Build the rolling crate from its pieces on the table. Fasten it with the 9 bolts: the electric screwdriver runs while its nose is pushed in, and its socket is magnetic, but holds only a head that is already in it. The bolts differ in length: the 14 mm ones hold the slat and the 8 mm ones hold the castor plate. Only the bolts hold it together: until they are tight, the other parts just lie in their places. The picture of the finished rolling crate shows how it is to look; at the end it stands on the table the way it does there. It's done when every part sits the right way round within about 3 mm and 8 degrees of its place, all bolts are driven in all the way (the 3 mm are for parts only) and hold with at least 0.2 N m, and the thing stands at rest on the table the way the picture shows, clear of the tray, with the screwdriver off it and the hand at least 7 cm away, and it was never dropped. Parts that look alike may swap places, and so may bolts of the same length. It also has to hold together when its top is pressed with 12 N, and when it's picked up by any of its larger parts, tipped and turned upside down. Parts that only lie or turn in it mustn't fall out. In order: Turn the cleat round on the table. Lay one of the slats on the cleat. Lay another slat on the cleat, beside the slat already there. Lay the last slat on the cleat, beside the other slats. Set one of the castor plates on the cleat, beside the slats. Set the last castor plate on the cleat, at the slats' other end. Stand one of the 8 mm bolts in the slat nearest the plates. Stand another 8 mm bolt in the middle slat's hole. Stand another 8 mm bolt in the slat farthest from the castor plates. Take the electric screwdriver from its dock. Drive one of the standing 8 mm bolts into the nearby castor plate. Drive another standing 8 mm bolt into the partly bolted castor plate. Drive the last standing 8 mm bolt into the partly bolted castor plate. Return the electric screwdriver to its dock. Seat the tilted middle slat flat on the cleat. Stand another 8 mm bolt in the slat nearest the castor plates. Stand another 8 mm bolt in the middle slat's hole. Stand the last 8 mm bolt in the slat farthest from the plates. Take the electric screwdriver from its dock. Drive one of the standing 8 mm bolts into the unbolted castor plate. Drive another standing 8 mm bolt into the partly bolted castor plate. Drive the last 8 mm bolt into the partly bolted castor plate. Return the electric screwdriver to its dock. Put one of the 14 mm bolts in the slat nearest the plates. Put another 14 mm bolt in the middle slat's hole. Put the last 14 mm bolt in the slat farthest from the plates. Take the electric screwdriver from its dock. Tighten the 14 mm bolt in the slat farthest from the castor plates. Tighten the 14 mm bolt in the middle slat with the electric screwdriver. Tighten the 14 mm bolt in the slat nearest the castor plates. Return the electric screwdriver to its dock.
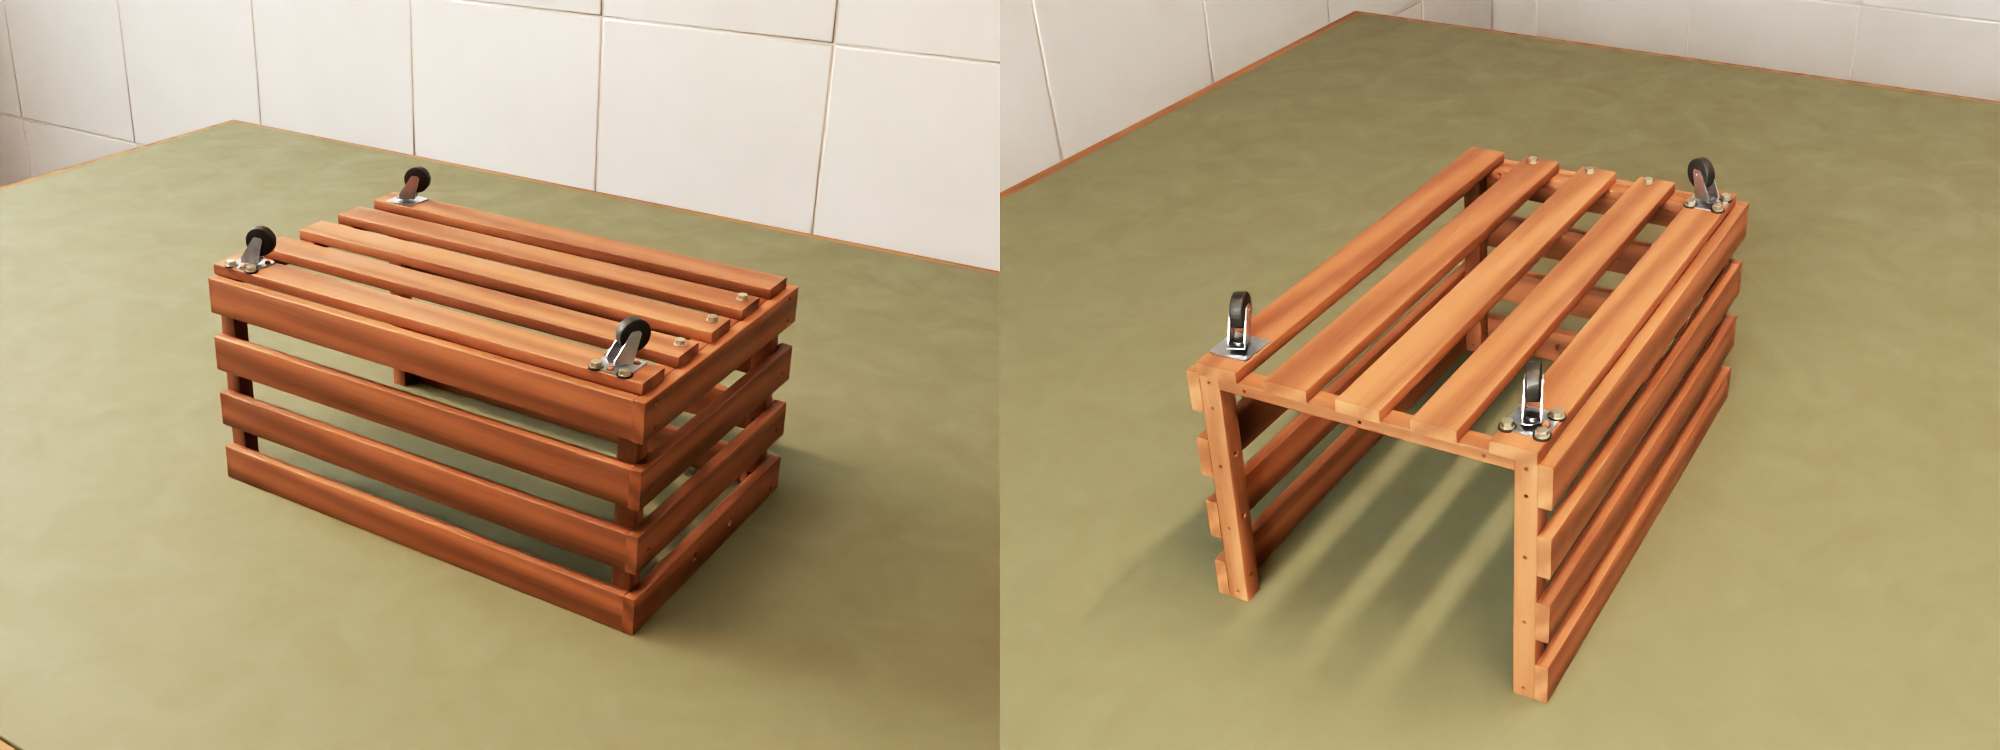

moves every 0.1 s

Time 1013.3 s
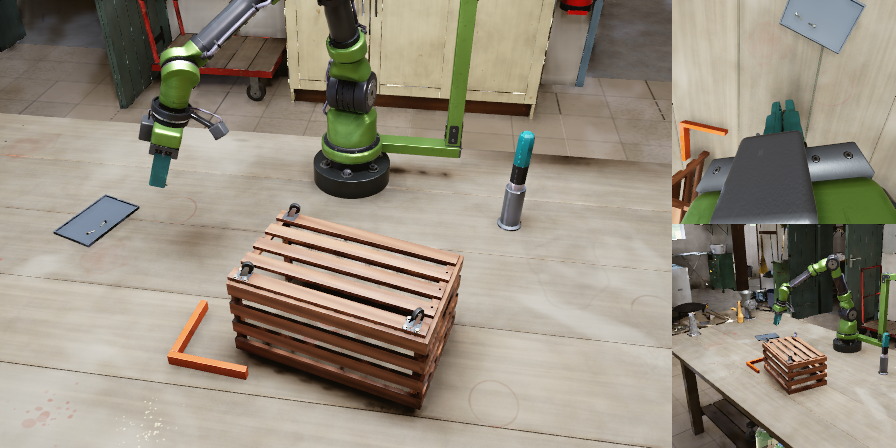C538 R415665495467594493486503599006e491574533

R536485470499499507500
R538486471498500508500
R540486472498500507500
R540487472499499507500
R540489472499499508500
